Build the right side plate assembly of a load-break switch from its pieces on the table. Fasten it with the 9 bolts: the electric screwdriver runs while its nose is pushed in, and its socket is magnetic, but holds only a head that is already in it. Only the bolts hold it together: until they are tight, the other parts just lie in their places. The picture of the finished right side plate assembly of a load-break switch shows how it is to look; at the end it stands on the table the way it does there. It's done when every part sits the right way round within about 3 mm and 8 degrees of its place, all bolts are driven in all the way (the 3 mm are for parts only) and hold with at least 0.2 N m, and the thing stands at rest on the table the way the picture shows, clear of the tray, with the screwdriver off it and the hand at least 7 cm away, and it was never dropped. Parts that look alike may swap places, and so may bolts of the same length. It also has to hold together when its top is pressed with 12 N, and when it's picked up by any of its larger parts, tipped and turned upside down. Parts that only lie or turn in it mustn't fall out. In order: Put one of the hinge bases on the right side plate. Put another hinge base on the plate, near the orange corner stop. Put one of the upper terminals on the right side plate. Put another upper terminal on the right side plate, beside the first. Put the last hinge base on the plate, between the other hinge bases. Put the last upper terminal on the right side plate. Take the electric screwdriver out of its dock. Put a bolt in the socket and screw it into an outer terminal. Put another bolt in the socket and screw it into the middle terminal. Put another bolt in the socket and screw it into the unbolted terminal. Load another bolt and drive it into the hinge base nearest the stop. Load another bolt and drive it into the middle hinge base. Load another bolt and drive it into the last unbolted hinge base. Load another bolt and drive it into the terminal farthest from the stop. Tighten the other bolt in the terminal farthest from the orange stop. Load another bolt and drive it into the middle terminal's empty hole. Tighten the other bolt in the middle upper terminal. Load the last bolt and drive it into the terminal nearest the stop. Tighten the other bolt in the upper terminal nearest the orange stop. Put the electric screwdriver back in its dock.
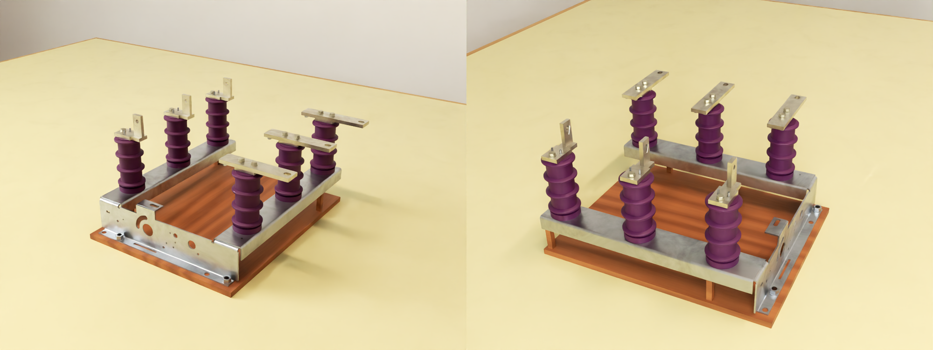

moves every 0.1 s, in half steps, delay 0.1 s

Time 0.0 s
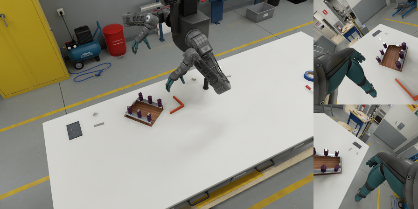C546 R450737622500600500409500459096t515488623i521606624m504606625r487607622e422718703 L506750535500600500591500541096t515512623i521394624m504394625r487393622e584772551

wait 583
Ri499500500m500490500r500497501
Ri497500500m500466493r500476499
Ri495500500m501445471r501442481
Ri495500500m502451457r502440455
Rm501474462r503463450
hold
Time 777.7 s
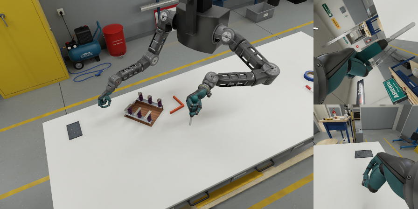C546 R379803543508584446400507495000t518540606i519552608m507544567r490542559e462766637 L526721442504518402600502505000t536438603i520465571m506466571r491469566e635722513

R541496467482466492500 L437564478529506516500
R543494465482466492500 L434560481528506514500
R544494462481468490500 L428558485528508514500
R544492460483468490500 L423552488526508514500
R548494459483468490500 L420548493524508513500m499489485
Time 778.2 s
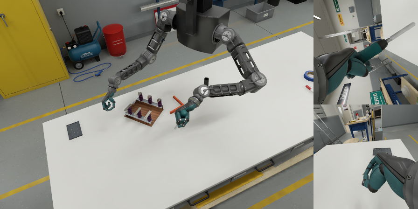C546 R391802533532573439407511464000t518540606i519552608m507544567r490542559e458765640 L508739437495542409599515501000t536438603i520465571m506466571r491469566e618734510

R551496457485470489500e489484480 L416544494523508511500
R551496457485472489500t500503498 L414538492521506511500
R549494457486474487500 L415526490519506512500
R551494457488476486500 L422516492516506508500
R551494457489478488500 L436506491512504507500
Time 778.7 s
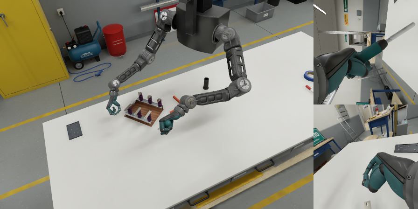C546 R406800522555560442422513439000t518540606i519551608m507544567r490542559e456761634 L485751435484558420597525499000t536438603i519465571m505466571r491469566e597739509

R551494457491480488500 L455500495509504504500
R551494457493482487500 L474498496i502490487m500489485
R553496456493486489500 L489496497502502501500
R553496456495488489500
R553496456497492488500
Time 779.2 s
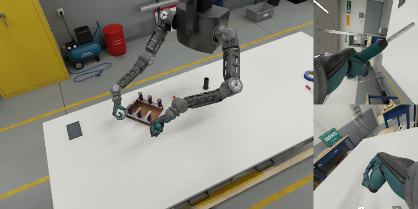C546 R421798510571548449436515425000t518540606i519551608m507544567r490542559e458755622 L474752433480562424596528498000t536438603i520465571m505466571r491469566e586738508

R551494457498494490500
R551494457498496492500
R554494458500498492500
R554492458502500491500e510494483 Lm501489486
R554492458502504493500e506496492
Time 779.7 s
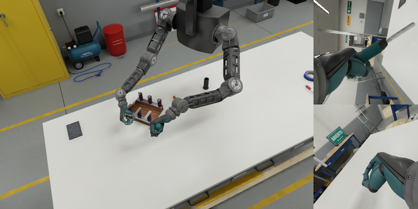C546 R436796499578540452441519421000t518540606i519551608m507544567r490542559e462751613 L474752433480562424596529498000t536438603i520465571m505466571r491469566e587738508

R552494458501506496500e509500494
R554492458501508496500e511502493 Li501490487
R555492458503510495500e509504496
R552492460503510497500e507500496
R545494466501510498500t501503499e505500497 Lm500489485
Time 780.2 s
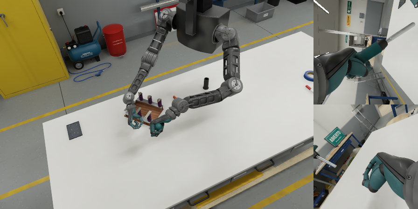C546 R450794487577537448438524425000t517540606i519551608m507544567r490542559e464750611 L474752433480562424596529498000t536438603i520465571m506466571r491469566e587738508

R536494472502510500500
R528496481502506500500e500498498
R518498487500504500500 Lr499490487
R505498495500502500500
hold
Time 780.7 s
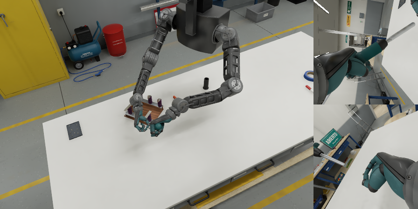C546 R459793480573538443433525430000t518540606i520551608m507544567r490542559e465750610 L474752433480562424596529498000t536438603i520465571m506466571r491469566e587738508

Lm499489486
hold
hold
Ri500497499
hold
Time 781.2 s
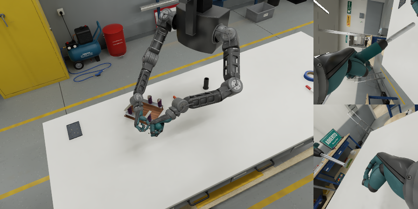C546 R459793480573538443433526430000t518540606i520550607m507544567r490542559e465750610 L474752433480562424596529498000t536438603i519465571m505466571r491469566e587738508

hold
Lm500489485
Rt500503498
hold
hold
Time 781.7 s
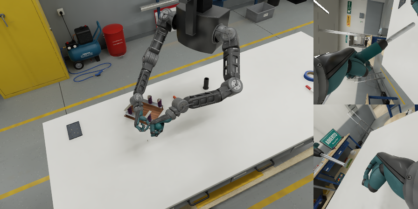C546 R459793480573538443433526430000t518540606i519550607m507544567r490542559e465750610 L474752433480562424596529498000t536438603i519465571m505466571r491469566e587738508

hold
hold
Lm501489485
hold
Li502490487
hold
hold
hold
hold
Lm500489486
hold
hold
hold
Li501490487
hold
Lm499489485
hold
hold
hold
hold
hold
hold
Lm500489486
hold
hold
hold
hold
Lm501489486
hold
Lr500490487
hold
hold
hold
hold
Lm500489485
hold
hold
Li502490487
hold
hold
Lm499489486r499490487
hold
hold
hold
hold
hold
hold
hold
Lm500489485
hold
hold
hold
hold
Li501490487
hold
hold
hold
Lm501489485
hold
hold
hold
Lr499490486
hold
hold
Lm500489486
hold
hold
Li501490486
hold
hold
Lm499489486r499490487
hold
hold
hold
hold
hold
Li502490487
Lm500489486
hold
hold
Lm501489485
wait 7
Lm500489486
hold
hold
hold
hold
hold
Lm499489486
hold
hold
hold
hold
hold
hold
Lm500489485
Lr500490487
hold
hold
hold
hold
Lm501489486
Lr499490487
hold
hold
hold
Li501490486
hold
Lm500489485
hold
hold
hold
Lm499489486 B500500502
B501502511
B503506526
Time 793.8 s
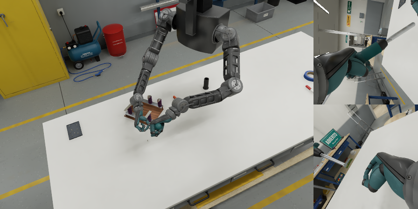C546 R459793480573538443433526430000t518540606i519550607m507544567r490542559e465750610 L474752433480562424596529498000t536438603i519465571m506466571r491469566e587738508

B504509542
B506512555
B507513564
B508514568
Lm500489486 B509513568
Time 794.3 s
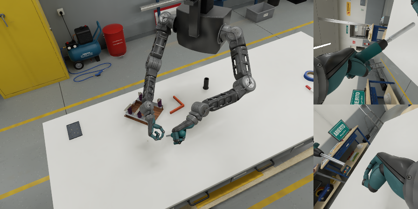C546 R488793461582538456446526420000t518540606i519550607m507544567r490542559e472750590 L510752418493562422595529514000t536438603i519465571m505466571r491469566e609738510

B509512564
B508510556
L499500502 B507508544
B505505529
Li502490487m501489486 B502502513
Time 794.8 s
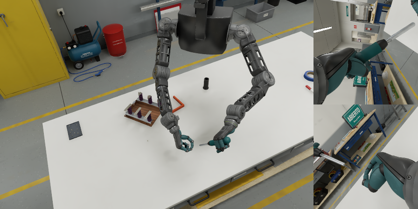C546 R529793443589538476465526410000t518540606i519550607m507544567r490542559e484750565 L561752405510562422589529535000t536438603i519465571m505466571r491469566e636738518

hold
hold
hold
hold
hold
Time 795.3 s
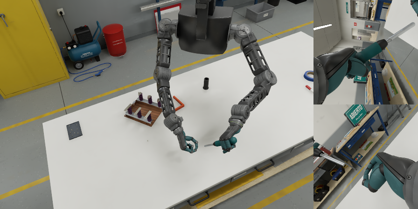C546 R533793442590538478467526409000t518540606i519550607m507544567r490542559e486750563 L565752405512562423588529537000t536438603i520465571m506466571r491469566e638738519

hold
Li501490487
Lm500489485
hold
hold
hold
Lm499489486
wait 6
Lm500489486
hold
hold
hold
hold
Lm501489486
hold
hold
hold
hold
hold
Lr499490487
Lm500489486
hold
hold
R496502501i500499499 Li502490487
R485504508t500499499i500503499m500500502r500499502
R471510517500502502500t500495500i499508500m500498504r500499505
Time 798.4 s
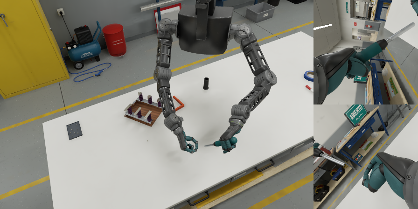C546 R533793442590538478467526409000t518540606i519550607m507544567r490542559e486750563 L566752405512562423588529537000t536438603i520465571m506466571r491469566e638738519

R455516527503504503500t500493501i499509501m500498505r500499506 Lm499489486
R439522538503504503500t500495501i499507501r500499505
R427528545505506505500
R420530551508510508500m499501501
R420530551509512512500
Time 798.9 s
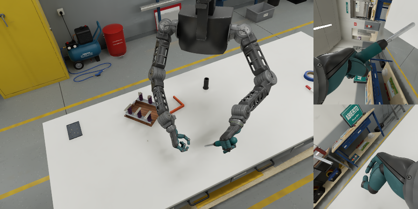C546 R519798450588541475462527411002t518534607i518560608m507542572r490540566e474757573 L566752405512562423588529537000t536438603i520465571m505466571r491469566e638738519

R420528551512514516500m500501501
R422528552514518517500m500501501
R424526550517520518500m500501502
R429526546517522518500e463504544 Lm500489486
R434522543517522520500
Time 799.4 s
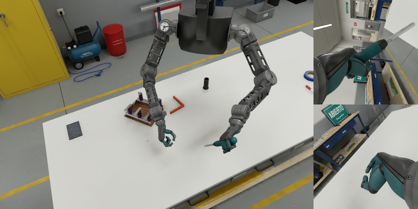C546 R497807465576557469445530422003t518534607i518560608m506543573r490540566e460761588 L566752405512562423588529537000t536438603i520465571m505466571r491469566e638738519

R440520540520522522500
R443520537520524522500
R447518534518524522500
R450518533520524522500 Lm501489486
R456516529520522522500
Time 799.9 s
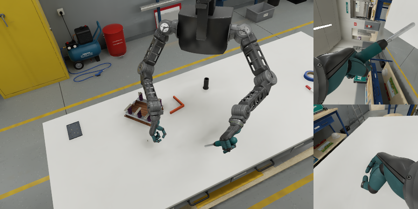C546 R479813476555576466424529442003t518534607i518560608m506543574r490540566e455762596 L566752405512562423588529537000t536438603i520465571m505466571r491469566e638738519

R459514527520522522500
R461514526518524522500
R461514524518524522500
R463516524520522522500e504494483 Li501490487
R462514522520522522500
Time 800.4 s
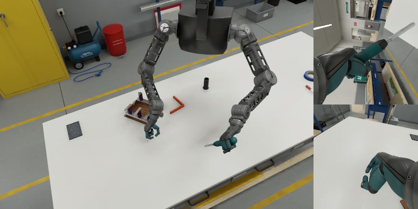C546 R467818484531591471408520465003t518534607i518560608m506543574r490540566e456762596 L566752405512562423588529537000t536438603i520465571m506466571r491469566e638738519

R464514521520524524500 Lm500489486
R468514520518522522500
R473512517515520519500
R477510514514516515500
R483506508511510510500 Lm499489486
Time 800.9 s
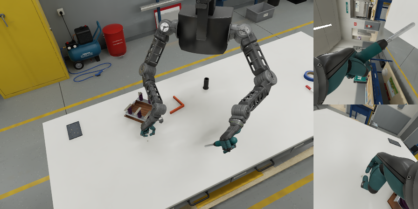C546 R456822490507598483401505487003t518534607i518560608m506543574r490540566e459761590 L566752405512562423588529537000t536438603i519465571m506466571r491469566e638738519

R491504504506506507500
hold
R500500500
hold
hold
